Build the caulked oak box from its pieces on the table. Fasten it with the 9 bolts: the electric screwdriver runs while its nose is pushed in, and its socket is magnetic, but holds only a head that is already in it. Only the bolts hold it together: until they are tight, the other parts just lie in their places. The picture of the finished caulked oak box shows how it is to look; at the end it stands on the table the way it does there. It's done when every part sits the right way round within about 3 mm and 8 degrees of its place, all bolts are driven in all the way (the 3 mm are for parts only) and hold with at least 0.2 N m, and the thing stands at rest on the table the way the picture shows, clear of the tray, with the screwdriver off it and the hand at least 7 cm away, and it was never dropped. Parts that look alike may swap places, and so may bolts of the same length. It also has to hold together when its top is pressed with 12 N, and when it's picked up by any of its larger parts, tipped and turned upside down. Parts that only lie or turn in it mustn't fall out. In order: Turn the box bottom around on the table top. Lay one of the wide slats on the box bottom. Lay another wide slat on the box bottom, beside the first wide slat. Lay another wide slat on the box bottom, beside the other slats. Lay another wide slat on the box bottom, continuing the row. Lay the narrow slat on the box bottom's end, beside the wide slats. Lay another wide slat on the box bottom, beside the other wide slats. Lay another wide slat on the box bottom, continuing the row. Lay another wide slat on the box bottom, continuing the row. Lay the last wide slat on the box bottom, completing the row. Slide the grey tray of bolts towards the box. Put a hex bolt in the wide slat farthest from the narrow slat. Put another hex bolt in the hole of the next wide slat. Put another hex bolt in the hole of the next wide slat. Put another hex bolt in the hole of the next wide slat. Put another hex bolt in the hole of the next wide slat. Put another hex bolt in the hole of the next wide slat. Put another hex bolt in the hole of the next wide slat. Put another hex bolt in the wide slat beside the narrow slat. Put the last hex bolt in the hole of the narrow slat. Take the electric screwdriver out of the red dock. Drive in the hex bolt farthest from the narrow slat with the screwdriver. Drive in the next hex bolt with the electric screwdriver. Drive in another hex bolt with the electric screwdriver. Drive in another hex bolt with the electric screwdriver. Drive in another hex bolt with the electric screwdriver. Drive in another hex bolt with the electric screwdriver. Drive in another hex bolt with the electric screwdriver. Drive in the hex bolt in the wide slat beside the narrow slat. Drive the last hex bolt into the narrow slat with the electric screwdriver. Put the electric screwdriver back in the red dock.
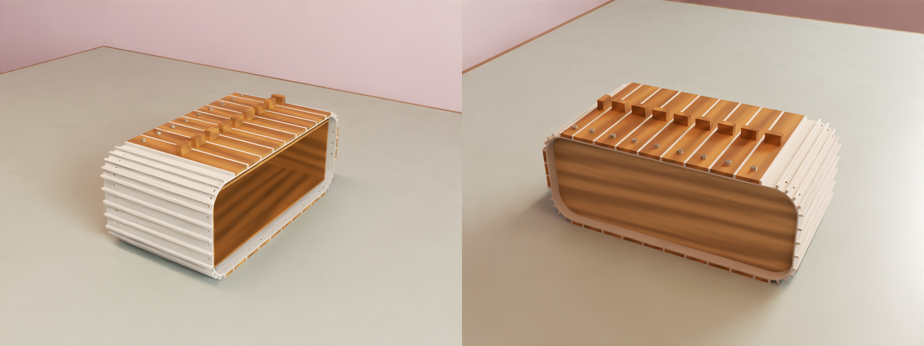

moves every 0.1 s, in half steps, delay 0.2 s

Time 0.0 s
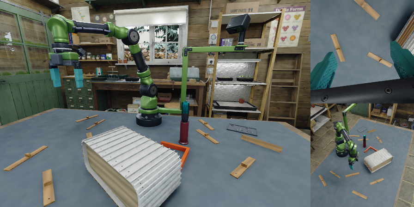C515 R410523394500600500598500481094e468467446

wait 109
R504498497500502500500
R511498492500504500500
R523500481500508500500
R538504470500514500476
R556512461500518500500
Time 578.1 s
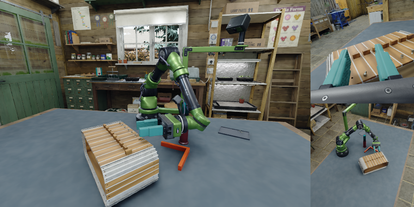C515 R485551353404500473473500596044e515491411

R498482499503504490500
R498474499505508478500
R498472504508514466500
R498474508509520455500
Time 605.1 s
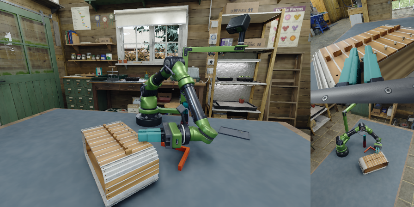C515 R485557353400500494494500600012e520501406

hold
hold
hold
hold
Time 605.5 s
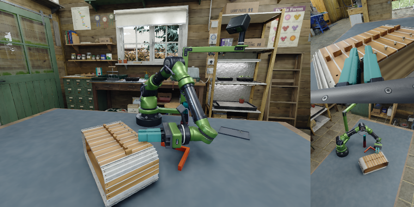C515 R485557353400500494494500600012e520501406

hold
hold
hold
hold
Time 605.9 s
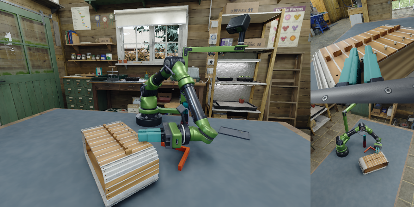C515 R485557353400500494494500600012e520501406

hold
hold
hold
hold
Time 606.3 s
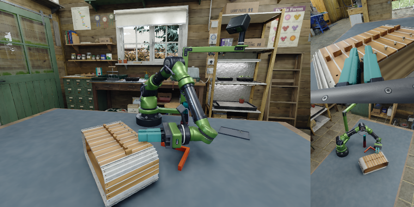C515 R485557353400500494494500600012e520501406

hold
hold
hold
hold
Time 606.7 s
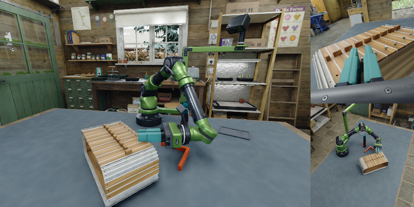C515 R485557353400500494494500600012e520501406

hold
hold
hold
hold
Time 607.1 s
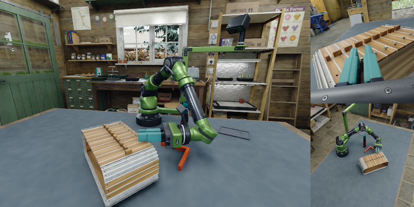C515 R485557353400500494494500600012e520501406

hold
hold
hold
hold
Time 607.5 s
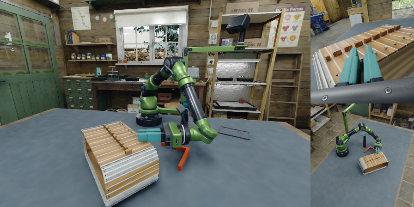C515 R485557353400500494494500600012e520501406

hold
hold
hold
hold
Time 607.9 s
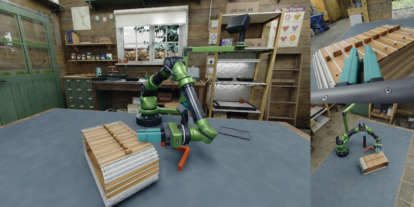C515 R485557353400500494494500600012e520501406

hold
hold
hold
hold
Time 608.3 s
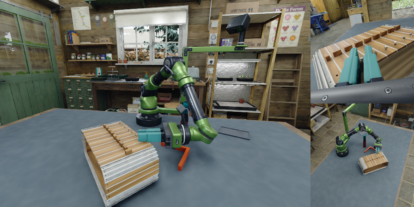C515 R485557353400500494494500600012e520501406

hold
hold
hold
hold
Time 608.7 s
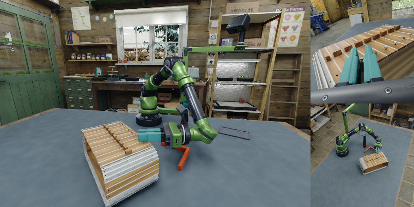C515 R485557353400500494494500600012e520501406

hold
hold
hold
hold
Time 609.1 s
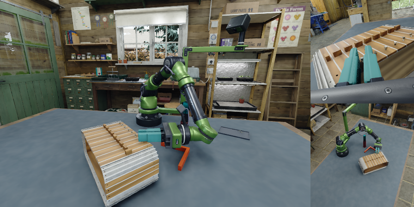C515 R485557353400500494494500600012e520501406

hold
hold
hold
hold
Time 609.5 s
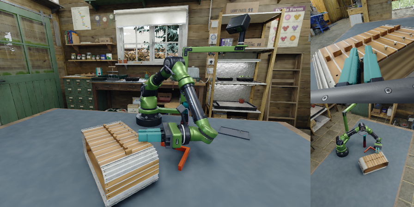C515 R485557353400500494494500600012e520501406

hold
hold
hold
hold
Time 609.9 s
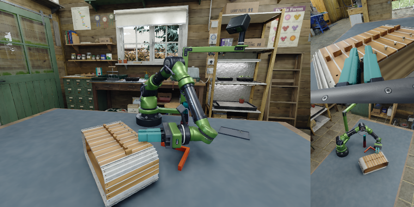C515 R485557353400500494494500600012e520501406

hold
hold
hold
hold
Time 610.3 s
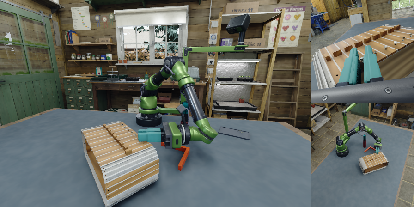C515 R485557353400500494494500600012e520501406

hold
hold
hold
hold
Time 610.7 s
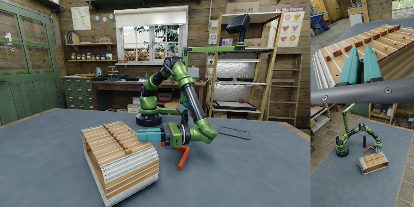C515 R485557353400500494494500600012e520501406

hold
hold
hold
hold
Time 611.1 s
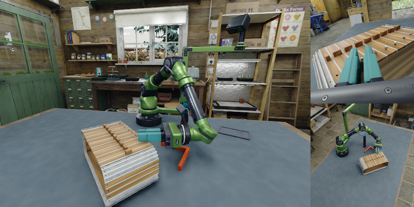C515 R485557353400500494494500600012e520501406

hold
hold
hold
hold
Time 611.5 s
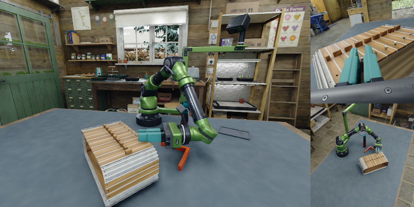C515 R485557353400500494494500600012e520501406

hold
hold
R500498500
R500494500
R504490502499500497500
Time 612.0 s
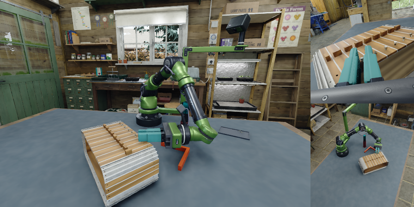C515 R485557353400500494494500600012e520501406

R509488505499500493500
R522488514501502485500
R538492526503504472500e482464518
R558498536501504462500
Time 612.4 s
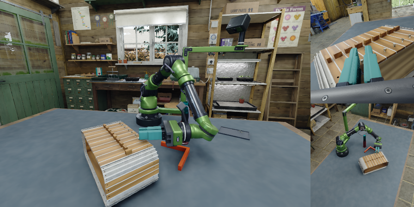C515 R487555354400505494494500600012e519497408

R573506546500506460500
R585512548500506460512
R591514546501508462500
R593516547501508467500
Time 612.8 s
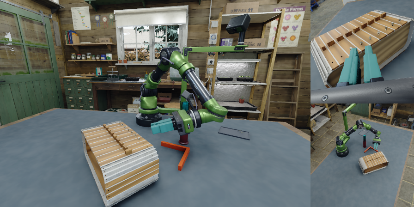C515 R501555363405532498498500600012e516489413

R593516547500506469500e502496505
R590516548499506470500
R587518549498508472500
R592522549499508475500
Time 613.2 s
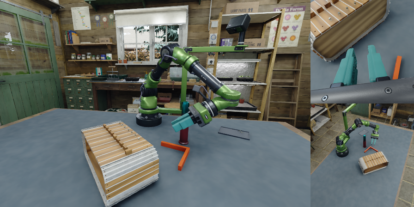C515 R522559374417555502502500600024e518488415

R593524546498506477500
R593524546498506477500
R593522550498508477500e521520495
R593522547498508477500
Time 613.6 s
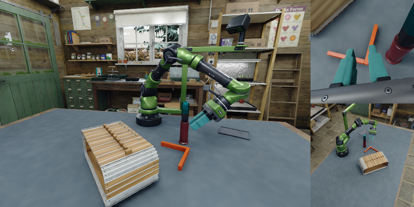C515 R542563384429570505508500600024e522490415

R594522541498508479500
R595522538496508478500
R594522539496508478500
R594520541496510478500
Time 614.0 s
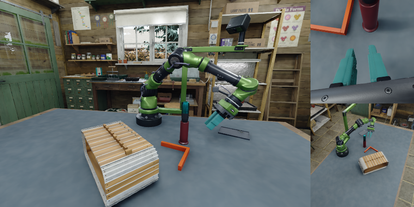C515 R563568395442581508514500599024e529496415

R594520544496510478500e532530503
R594520544496510478500
R593522546494510477500
R593524547495512475500
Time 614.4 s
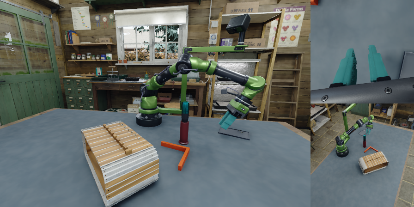C515 R584573404457590509521500598024e537502417

R592524549493514474500
R590526548491514473500
R585532544490518470500
R574530536488520471500e511518501
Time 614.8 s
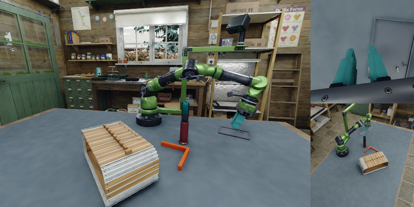C515 R605578415475596508530500595024e545508421

R561526527489518474500
R545522518490514479500
R526516511494510486500
R511508505496506491500
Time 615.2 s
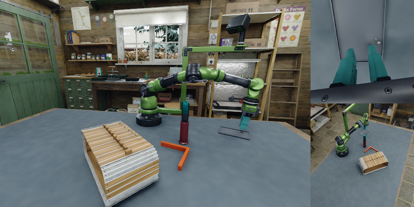C515 R620584423495600503543500590024e547511422

hold
hold
R501500498
hold
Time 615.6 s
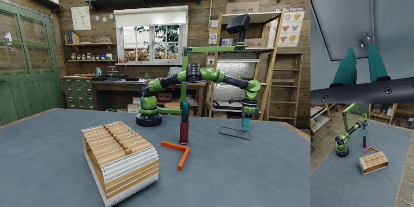C515 R622585424500600500547500588024e546511421

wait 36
R500500500500500500488
R500502500
R501504498
R501506498
R498508499
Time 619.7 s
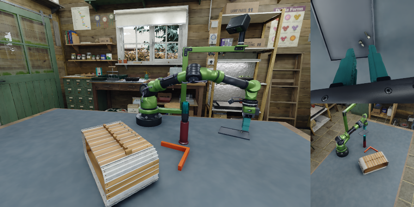C515 R622586424500600500547500588021e547511421

R497510501500502500500
R499510502
R502510501
R502510501
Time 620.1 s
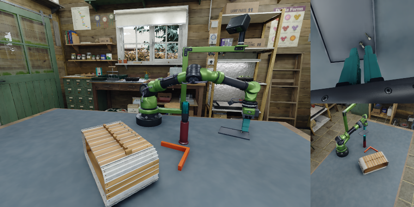C515 R622588424500600500548500588012e547512421

R500512500
R498512499
R500510500500502500500
R500508500
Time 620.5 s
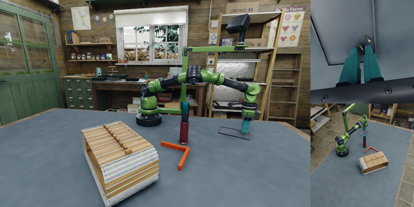C515 R622590424500600500548500588012e547513421

R500506500
R500504500
hold
R500502500500500500488
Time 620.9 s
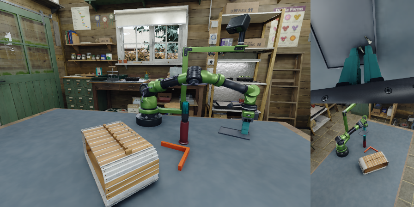C515 R622592424500600500548500588012e547514421

hold
hold
hold
hold
hold
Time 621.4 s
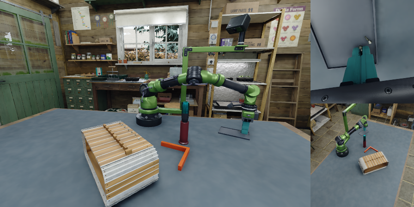C515 R622592424500600500548500587002e547514421

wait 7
R500500500
R500498500
R499496497
R498496490
R497496485
